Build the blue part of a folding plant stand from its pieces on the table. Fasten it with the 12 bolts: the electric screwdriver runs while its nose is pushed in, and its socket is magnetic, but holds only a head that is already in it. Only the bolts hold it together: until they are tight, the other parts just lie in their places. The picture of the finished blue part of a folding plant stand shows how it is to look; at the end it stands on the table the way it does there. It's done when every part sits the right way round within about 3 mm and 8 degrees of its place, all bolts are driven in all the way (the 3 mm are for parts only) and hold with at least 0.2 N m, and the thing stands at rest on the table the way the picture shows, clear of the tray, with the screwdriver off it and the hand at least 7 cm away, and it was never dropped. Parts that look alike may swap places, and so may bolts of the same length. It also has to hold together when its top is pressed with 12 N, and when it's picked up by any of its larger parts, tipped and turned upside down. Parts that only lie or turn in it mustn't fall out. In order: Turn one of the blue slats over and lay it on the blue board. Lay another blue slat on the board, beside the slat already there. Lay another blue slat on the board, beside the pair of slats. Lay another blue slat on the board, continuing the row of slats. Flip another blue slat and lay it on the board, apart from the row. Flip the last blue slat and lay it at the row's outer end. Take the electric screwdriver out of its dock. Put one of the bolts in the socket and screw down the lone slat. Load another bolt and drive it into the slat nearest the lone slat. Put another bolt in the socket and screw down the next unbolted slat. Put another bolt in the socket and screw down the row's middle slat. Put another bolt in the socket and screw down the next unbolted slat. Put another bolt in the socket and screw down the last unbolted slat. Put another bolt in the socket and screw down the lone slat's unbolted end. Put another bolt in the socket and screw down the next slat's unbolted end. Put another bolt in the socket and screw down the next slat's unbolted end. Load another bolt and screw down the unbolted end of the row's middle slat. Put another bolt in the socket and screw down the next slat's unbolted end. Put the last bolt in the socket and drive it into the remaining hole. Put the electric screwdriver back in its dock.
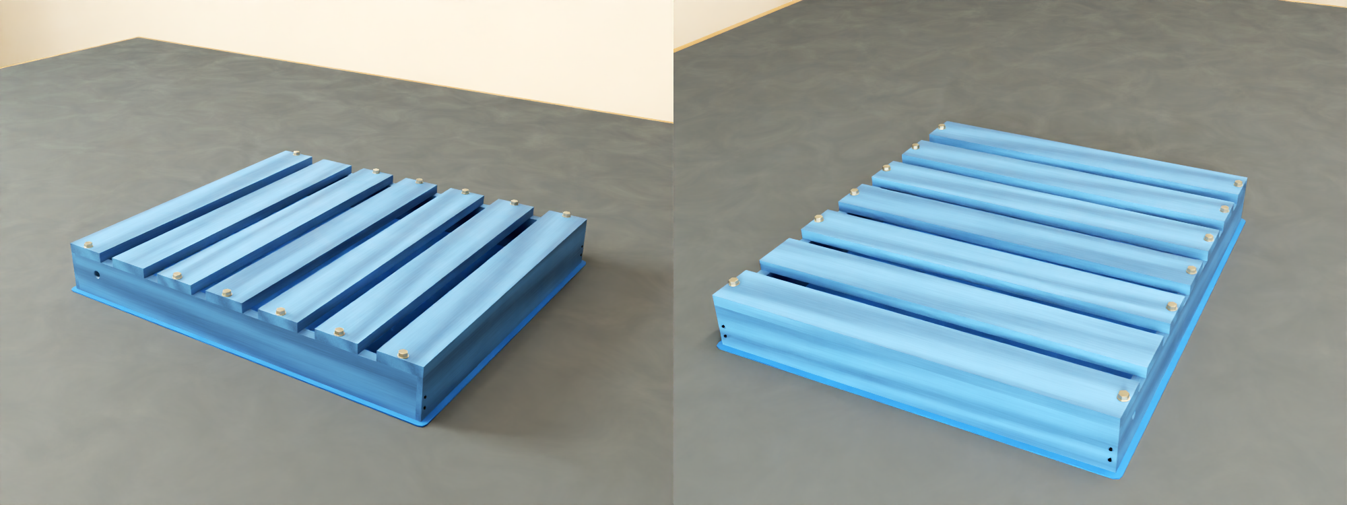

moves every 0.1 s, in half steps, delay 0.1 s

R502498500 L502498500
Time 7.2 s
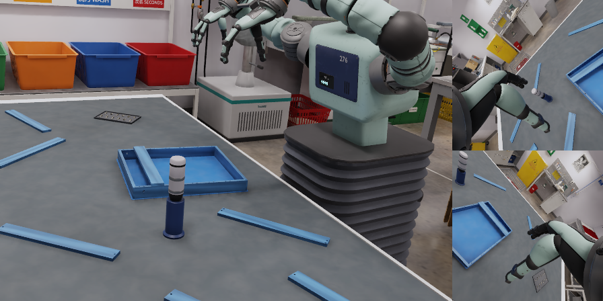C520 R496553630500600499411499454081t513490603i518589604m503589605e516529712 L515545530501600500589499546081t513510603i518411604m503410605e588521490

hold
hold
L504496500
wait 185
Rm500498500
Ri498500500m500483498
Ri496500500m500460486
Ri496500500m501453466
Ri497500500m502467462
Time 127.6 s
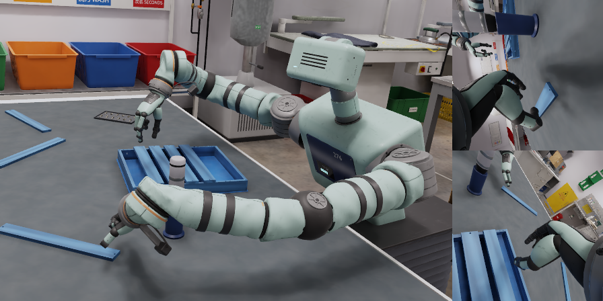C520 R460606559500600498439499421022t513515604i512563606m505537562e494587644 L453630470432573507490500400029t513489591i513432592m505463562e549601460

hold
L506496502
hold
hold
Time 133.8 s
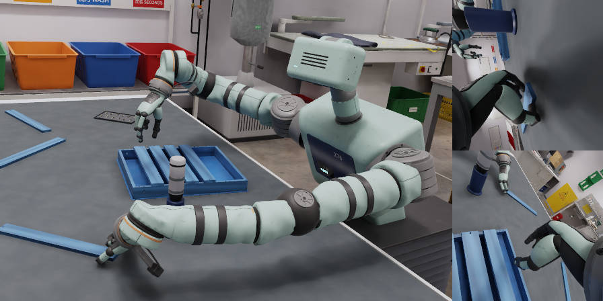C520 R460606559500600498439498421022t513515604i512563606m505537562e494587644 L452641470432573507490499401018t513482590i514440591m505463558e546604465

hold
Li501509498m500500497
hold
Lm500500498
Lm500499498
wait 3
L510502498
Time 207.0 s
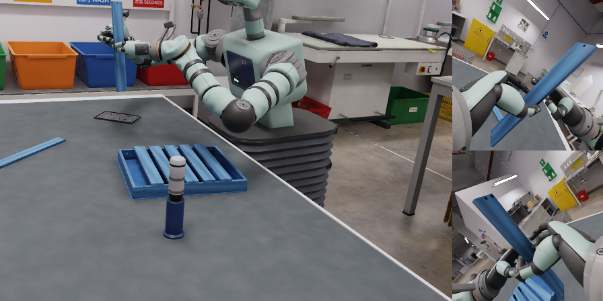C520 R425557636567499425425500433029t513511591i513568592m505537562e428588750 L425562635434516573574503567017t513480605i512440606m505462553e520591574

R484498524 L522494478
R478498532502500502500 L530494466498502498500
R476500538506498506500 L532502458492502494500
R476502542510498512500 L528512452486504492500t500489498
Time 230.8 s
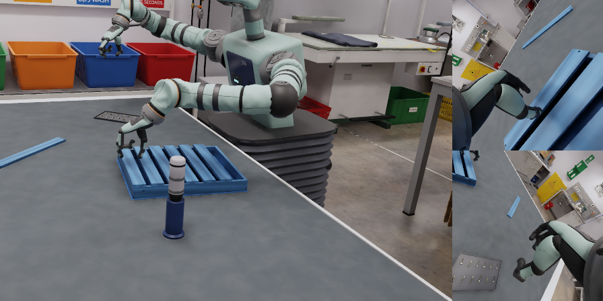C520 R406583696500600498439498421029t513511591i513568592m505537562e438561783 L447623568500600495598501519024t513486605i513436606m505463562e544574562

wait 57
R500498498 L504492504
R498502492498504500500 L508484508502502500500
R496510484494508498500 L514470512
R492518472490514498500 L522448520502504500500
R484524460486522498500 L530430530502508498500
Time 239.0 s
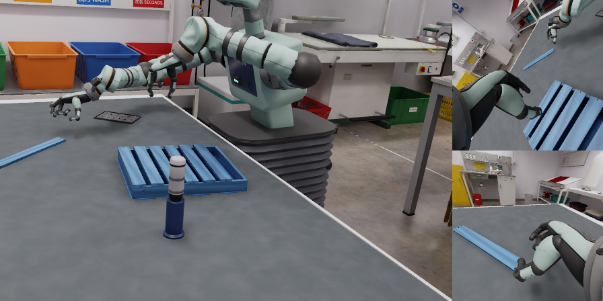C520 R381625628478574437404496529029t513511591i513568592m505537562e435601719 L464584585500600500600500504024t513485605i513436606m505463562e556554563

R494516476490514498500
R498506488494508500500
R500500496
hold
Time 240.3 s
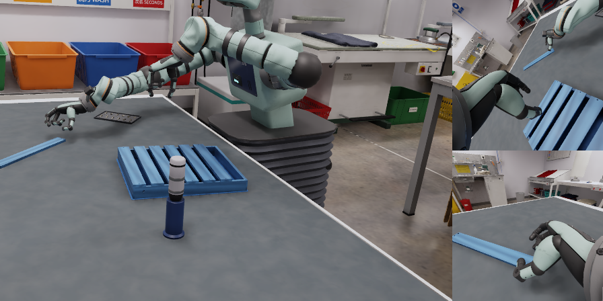C520 R379629623473570434407499538029t513511591i513568592m505537562e438602713 L464584585500600500600500504024t513485605i513436606m505463562e557554563

R502522502e506500494
R502530504
R502530504
R502526504
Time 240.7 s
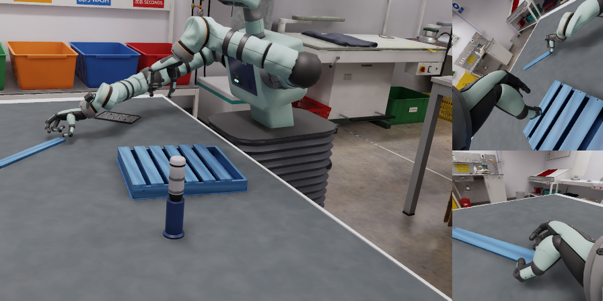C520 R379636622473570434407499538029t513511591i513568592m505537562e439603712 L464584585500600500600500504024t513485605i513436606m505463562e557554563

R502518504
R502512502
R502504502
R502500502
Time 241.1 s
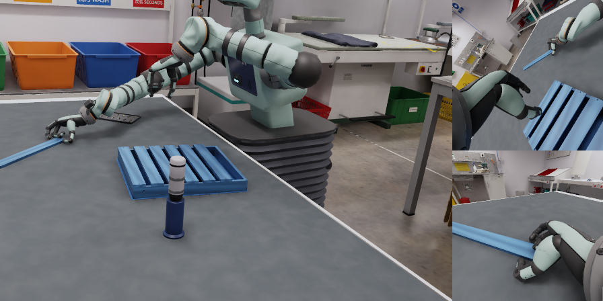C520 R379639622472570434407499538029t513511591i513568592m505537562e440605712 L464584585500600500600500504024t513485605i513436606m505463562e557554563

hold
hold
hold
hold
hold
hold
R502502502
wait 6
R502504502m500500501
hold
hold
hold
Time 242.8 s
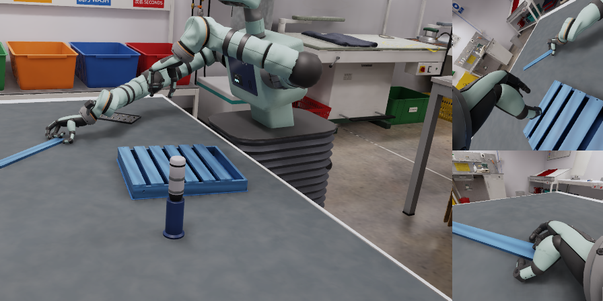C520 R379639622472571435407498538029t513511591i513568592m505537562e440605711 L464584585500600500600500504024t513485605i513436606m505463562e556554563

Rm501499501
hold
hold
R502506502
hold
R502508502
hold
Rm500500501
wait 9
R502510502
hold
Rm500501500
R500512502
hold
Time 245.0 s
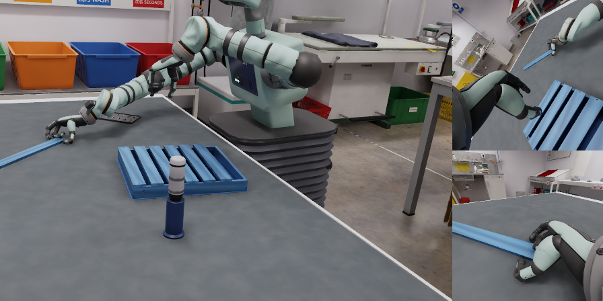C520 R379640622472571435407498538029t513511591i513568592m505537562e441604711 L464583585500600500600500504024t513485605i513436606m505463562e556554563

hold
R502510502
R502506502
R500498502m500499502
R500494502t501506500i500495500
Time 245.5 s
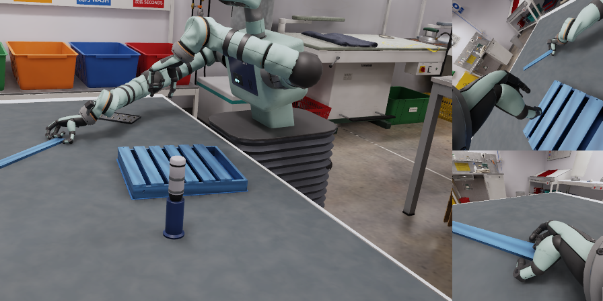C520 R379640622472571435407498538029t513511591i513568592m505537561e440605711 L464584585500600500600500504024t513485605i513436606m505463562e556554563

Rt502511500i501489500
Rt501512500i501488500
Rt501508500
R502496504t500498500i500499499
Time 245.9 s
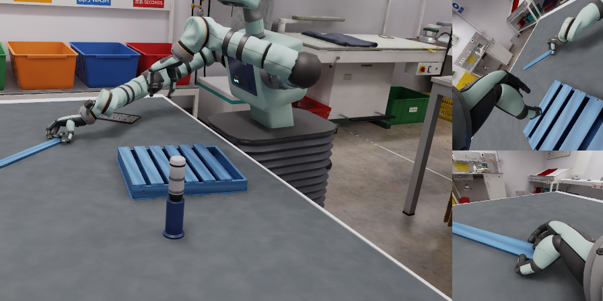C520 R379639622472570435407499538016t514519591i514559592m505536563e440605711 L464583585500600500600500504024t513485605i513436606m505463562e557554563

Rt500496499i501496498m500500499
Rt499500498i501494497m500500497
Rt499503498i501493497
Ri501495498m500500497
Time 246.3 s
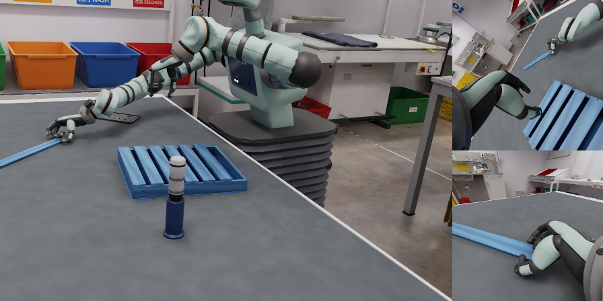C520 R379639622472570434407499538018t514516591i514557591m505536561e440605712 L464583585500600500600500504024t513485605i513436606m505463562e557554563

Rt500507498i501492498m500500497
hold
Ri501491497m500500497
hold
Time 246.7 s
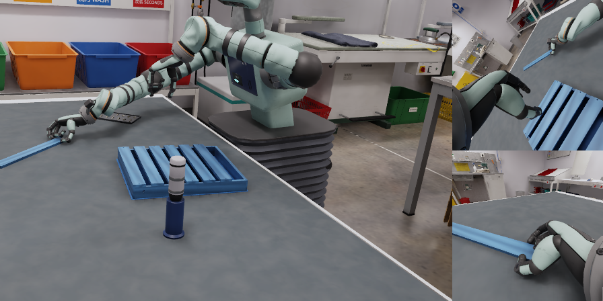C520 R379639622472570434407499538017t514518591i514557592m505536556e440605712 L464583585500600500600500504024t513485605i513436606m505463562e557554563

Rm500500497
hold
Rm500500498
R502496504500498500500m500501498
R502496508500496500500
R502494510502494500500
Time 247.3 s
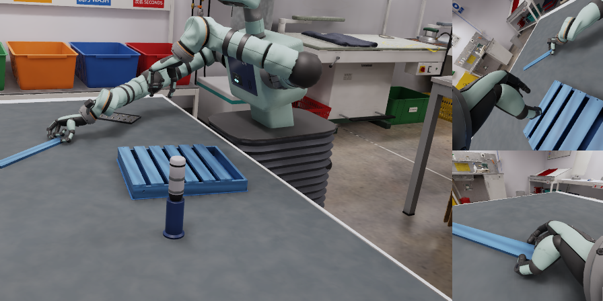C520 R379639623473570434407499537017t514518592i514557592m505537553e440605713 L464584585500600500600500504024t513485605i513436606m505463562e557554563

R502494514504492500500
R502494518506488502500
R502496522508484502500e484490526
R500496526510482500500
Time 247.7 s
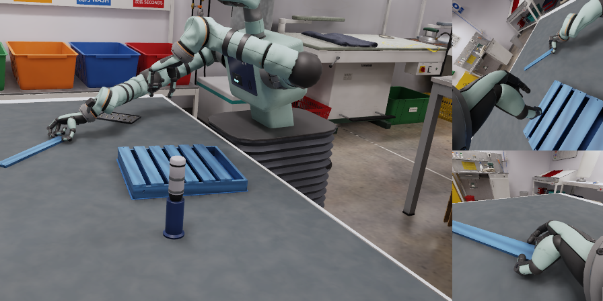C520 R380639626478573436404496528017t514518592i514557592m505537553e437604718 L464583585500600500600500504024t513485605i513436606m505463562e557554563

R500496526510480500500
R502496526510480502500
R502496526510480502500
R502496526510480500500
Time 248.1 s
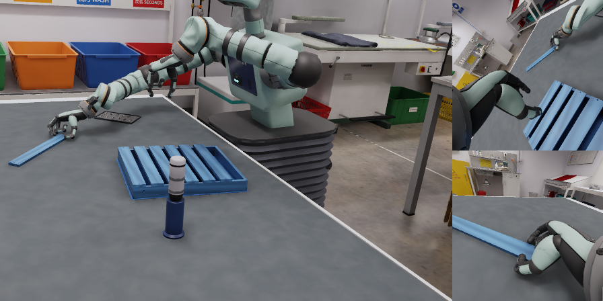C520 R380639631486578439401493515017t514518592i514557592m505537553e434602726 L464584585500600500600500504024t513485605i513436606m505463562e557554563

R502496526510480500500
R502496526510480502500
R502496526510480502500
R502496526510480500500
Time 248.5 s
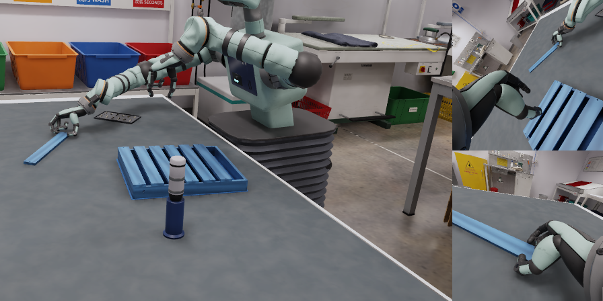C520 R380639637494582444400492499017t514518592i514557592m505537553e432599732 L464584585500600500600500504024t513485605i513436606m505463562e557554563

R500496524510480500500
R502496524510480502500
R502496524512480502500
R502496524512480500500
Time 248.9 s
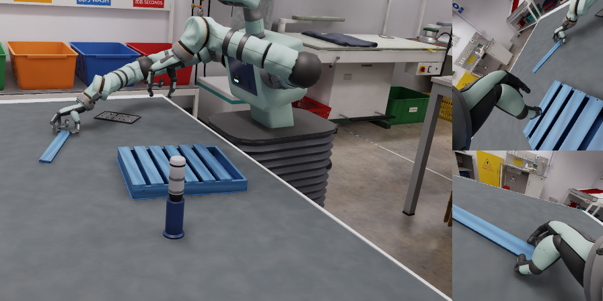C520 R380639642501587450402491483017t515518592i514557592m505537553e430596737 L464584585500600500600500504024t513485605i513436606m505463562e557554563

R502496524510480500500e492476514
R502496524510480500500
R502496526510480502500
R502496524510480502500
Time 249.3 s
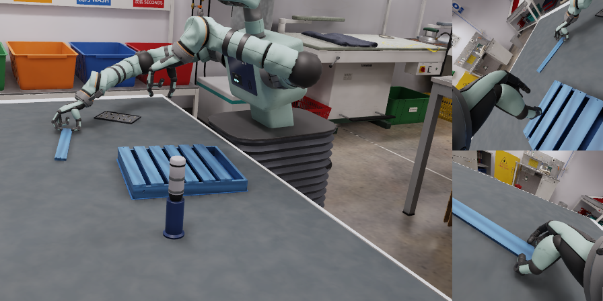C520 R380639647507591458406493467017t515518591i514557592m505537553e428591742 L464584585500600500600500504024t513485605i513436606m505463562e557554563

R504496524510480500500
R502496524510480500500
R502496524510480502500
R502496524510482502500
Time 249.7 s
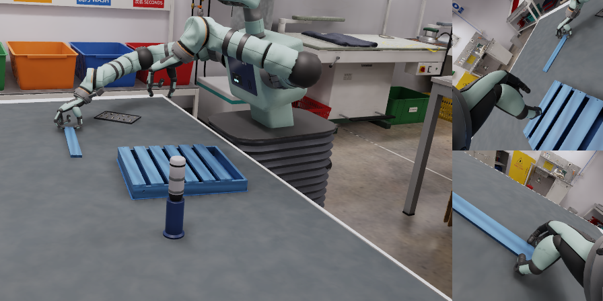C520 R381639653512594467412494453017t515518591i514557592m505537553e427588745 L464584585500600500600500504024t513485605i513436606m505463562e557554563

R504496522510482500500
R504496520508484500500
R502496516506488500500
R502498512506490500500
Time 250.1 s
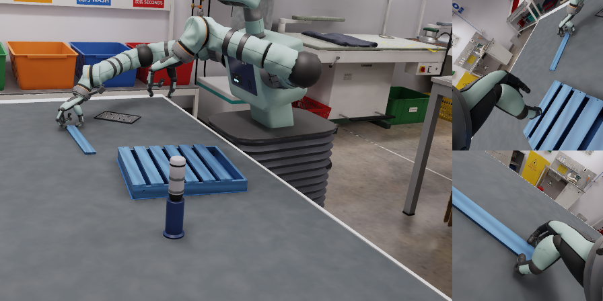C520 R381639657515596475419497442017t515518591i514557592m505537553e427587747 L464584585500600500600500504024t513485605i513436606m505463562e557554563

R502498508
R502498506502496502500t498505497
hold
hold
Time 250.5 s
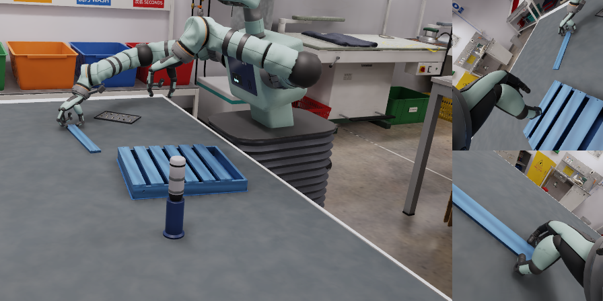C520 R381639659515596478421498438017t514518591i514557592m505537553e427586747 L464584585500600500600500504024t513485605i513436606m505463562e557554563

Ri502491496
hold
hold
hold
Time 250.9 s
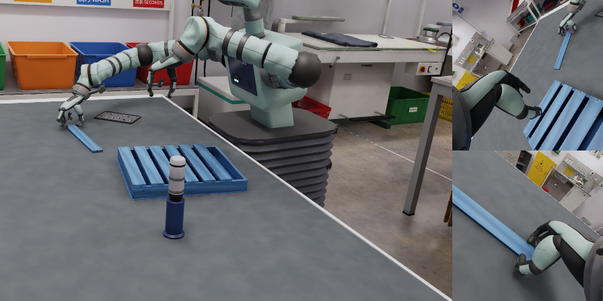C520 R381639659515596478421498438017t514518591i515557592m505537553e427586747 L464584586500600500600500504024t513485605i513436606m505463562e557554563

Rt499504498i501493497
Rt500501499i500498499
Rt500499500i500501500
Rt500498500
Rt500497500i500502500
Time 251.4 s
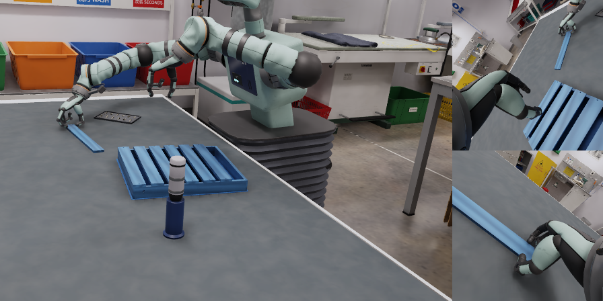C520 R381639659515596478421498438017t514518591i515558592m505537553e427586747 L464584586500600500600500504024t513485605i513436606m505463562e557554563

Rt499495500i499506500m500499502
Rt497493500i498510500m500500505
Rt498496499i499508499m500499506
Rm500499506
